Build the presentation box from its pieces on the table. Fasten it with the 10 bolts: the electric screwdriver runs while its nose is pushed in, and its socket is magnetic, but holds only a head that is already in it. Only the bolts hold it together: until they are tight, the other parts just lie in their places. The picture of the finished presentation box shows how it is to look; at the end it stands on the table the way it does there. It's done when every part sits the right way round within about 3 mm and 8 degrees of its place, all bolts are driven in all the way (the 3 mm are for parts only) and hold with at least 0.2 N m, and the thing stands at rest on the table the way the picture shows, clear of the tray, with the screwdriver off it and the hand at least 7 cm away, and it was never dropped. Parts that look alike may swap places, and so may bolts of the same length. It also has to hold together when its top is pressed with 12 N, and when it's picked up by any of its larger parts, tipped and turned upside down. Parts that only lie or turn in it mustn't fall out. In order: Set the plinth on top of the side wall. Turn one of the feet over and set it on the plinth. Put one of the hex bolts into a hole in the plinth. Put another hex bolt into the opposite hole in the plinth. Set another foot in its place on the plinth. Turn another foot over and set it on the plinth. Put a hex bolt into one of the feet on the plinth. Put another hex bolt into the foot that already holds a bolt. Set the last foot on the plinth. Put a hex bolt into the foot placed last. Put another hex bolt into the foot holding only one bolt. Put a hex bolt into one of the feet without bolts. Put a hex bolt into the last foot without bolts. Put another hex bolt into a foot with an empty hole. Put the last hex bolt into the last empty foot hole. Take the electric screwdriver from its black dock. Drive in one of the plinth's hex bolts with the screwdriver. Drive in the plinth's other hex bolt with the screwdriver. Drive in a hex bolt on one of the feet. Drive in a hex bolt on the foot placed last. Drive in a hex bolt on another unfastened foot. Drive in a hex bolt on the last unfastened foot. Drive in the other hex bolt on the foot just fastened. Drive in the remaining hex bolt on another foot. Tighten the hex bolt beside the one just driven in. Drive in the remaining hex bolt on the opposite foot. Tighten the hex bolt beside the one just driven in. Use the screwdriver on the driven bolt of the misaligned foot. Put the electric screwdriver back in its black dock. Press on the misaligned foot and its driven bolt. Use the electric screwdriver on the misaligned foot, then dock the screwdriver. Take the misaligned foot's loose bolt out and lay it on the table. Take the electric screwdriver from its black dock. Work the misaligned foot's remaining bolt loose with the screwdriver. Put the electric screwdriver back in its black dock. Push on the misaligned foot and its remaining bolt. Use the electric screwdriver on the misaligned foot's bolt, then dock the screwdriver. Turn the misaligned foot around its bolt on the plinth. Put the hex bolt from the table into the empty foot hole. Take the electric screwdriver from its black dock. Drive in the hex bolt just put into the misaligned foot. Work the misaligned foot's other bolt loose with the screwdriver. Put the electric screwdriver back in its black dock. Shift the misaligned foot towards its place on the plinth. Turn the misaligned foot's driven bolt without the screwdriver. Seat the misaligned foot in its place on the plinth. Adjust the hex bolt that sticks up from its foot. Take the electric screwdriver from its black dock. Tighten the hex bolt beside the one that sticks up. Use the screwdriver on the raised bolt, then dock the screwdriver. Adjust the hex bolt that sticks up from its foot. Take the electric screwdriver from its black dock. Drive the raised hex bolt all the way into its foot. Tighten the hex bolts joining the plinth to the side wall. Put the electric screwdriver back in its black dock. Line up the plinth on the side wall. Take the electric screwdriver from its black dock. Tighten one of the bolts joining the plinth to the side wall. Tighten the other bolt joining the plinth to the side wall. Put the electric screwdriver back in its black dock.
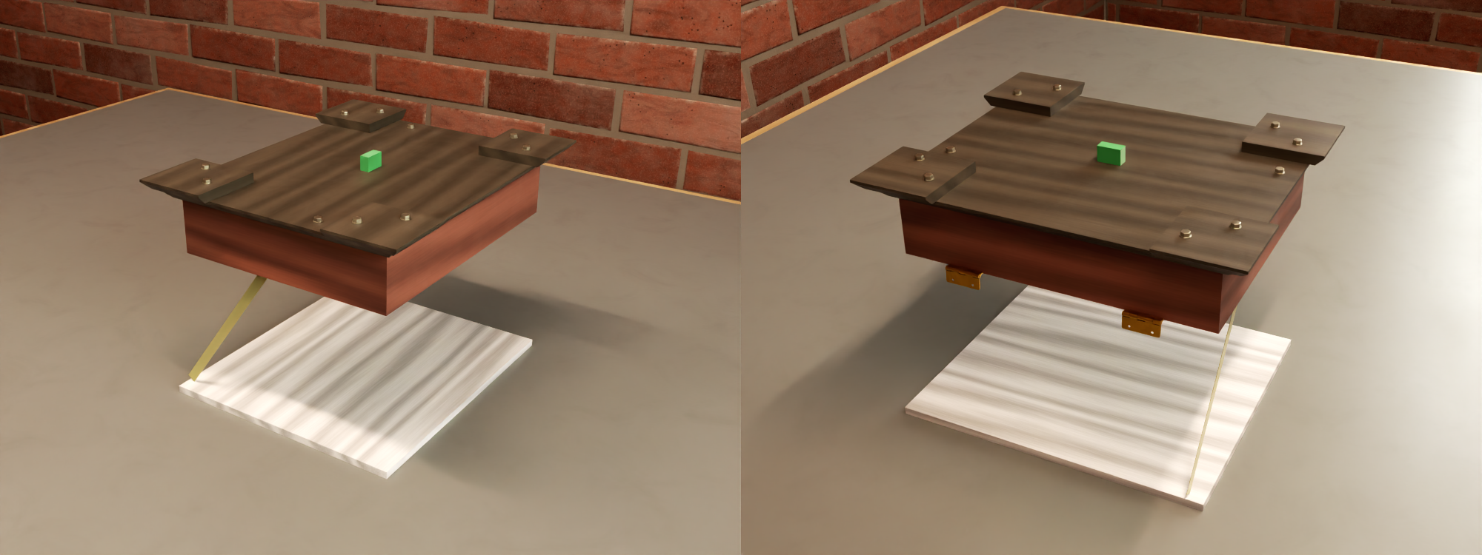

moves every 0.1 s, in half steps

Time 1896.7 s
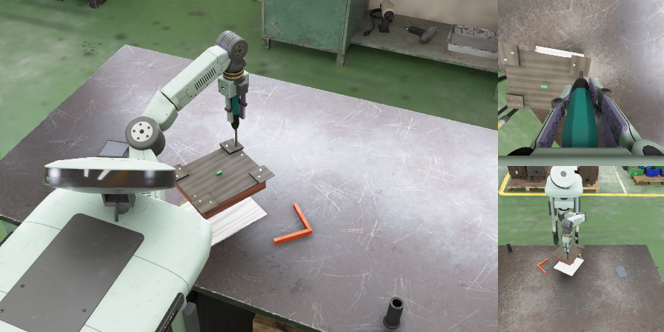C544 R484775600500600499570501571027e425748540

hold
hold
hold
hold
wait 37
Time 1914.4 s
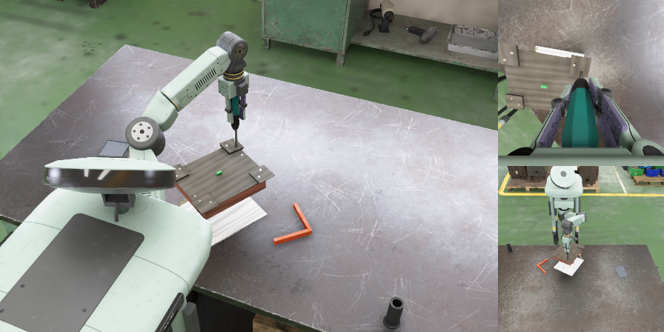C544 R484776600500600498570501571027e425748541

hold
hold
hold
hold
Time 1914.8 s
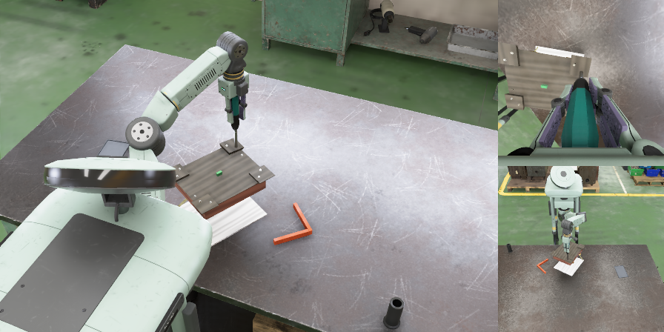C544 R484776600500600498570501571027e425748541

hold
hold
hold
hold
hold
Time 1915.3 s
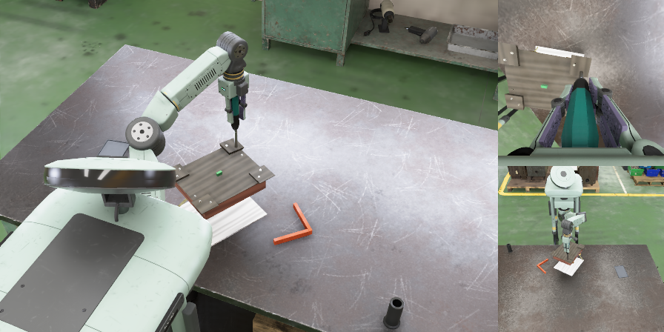C544 R484776600500600498570501571027e425748541

hold
hold
hold
hold
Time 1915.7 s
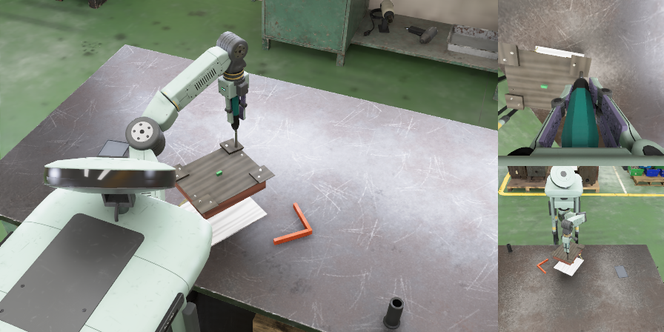C544 R484776600500600498570501571027e425748541

R500500498
R500510498
R500516500
R500510502
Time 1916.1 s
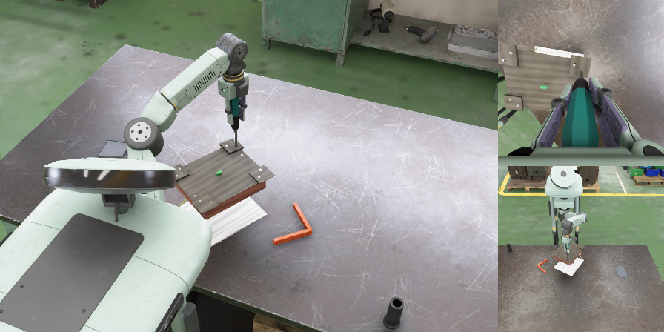C544 R484777600500600499570501571027e424748541

R500500502
R500494500
R500492500
R500496500
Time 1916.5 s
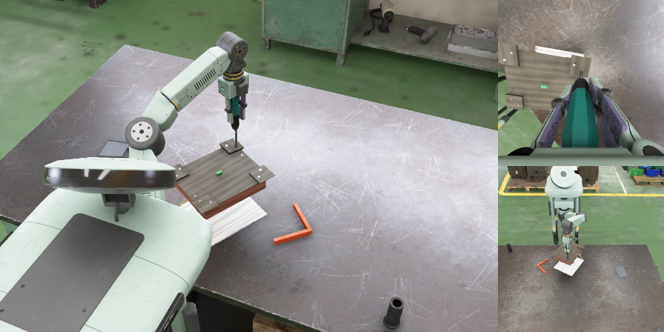C544 R484776600500600498570501571027e425748540

R500498500
hold
hold
hold
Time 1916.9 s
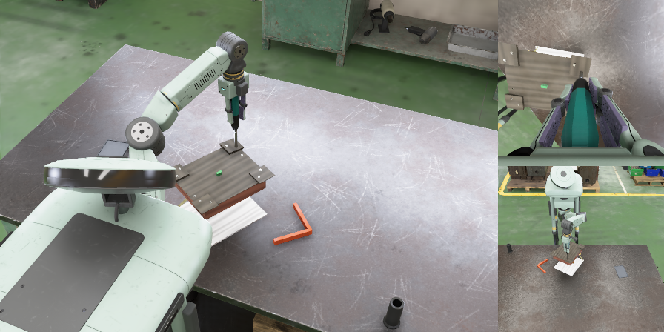C544 R484776600500600498570501571027e425748540

hold
hold
hold
hold
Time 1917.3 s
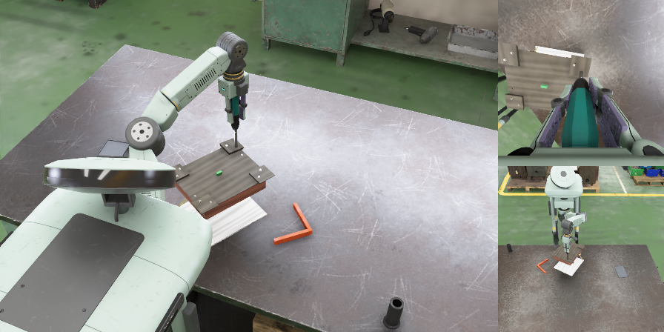C544 R484776600500600498570501571027e425748540

hold
hold
hold
hold
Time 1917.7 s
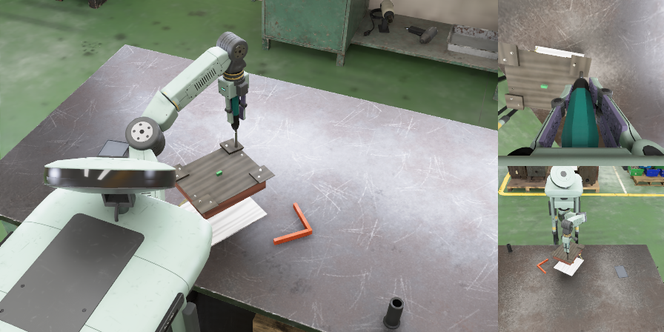C544 R484776600500600498570501571027e425748540

hold
R500500500
R500508500
R500516498
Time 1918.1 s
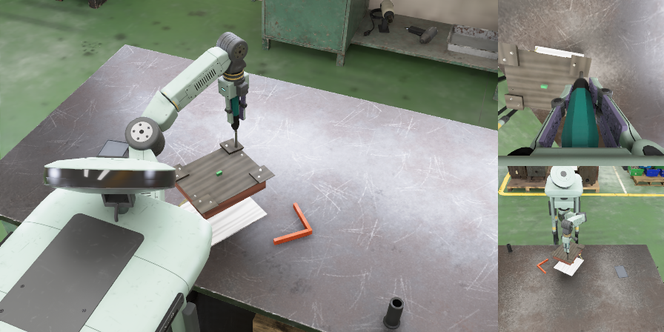C544 R484776600500600499570501571027e425748541

R500510500
R500498500
R500494502
R500494500
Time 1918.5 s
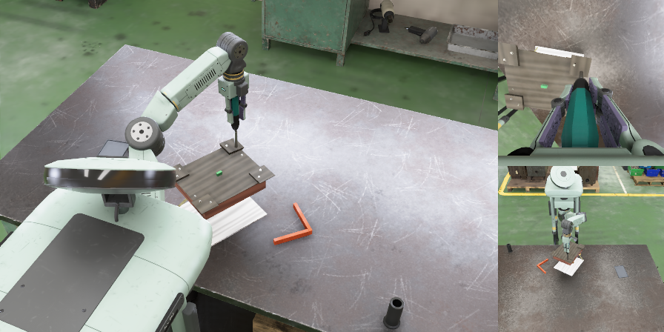C544 R484776600500600498570501571027e425748540

R500496500
R500498498
hold
hold
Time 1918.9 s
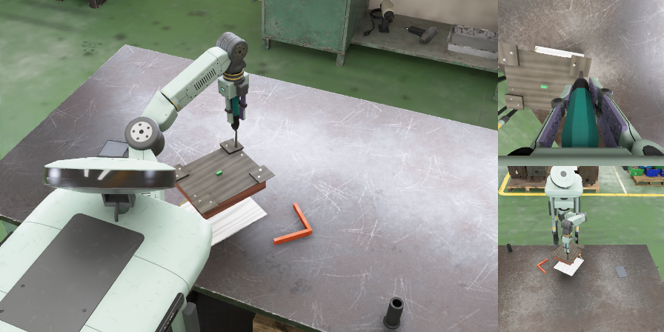C544 R484776600500600499570501571027e425748540

hold
hold
hold
hold
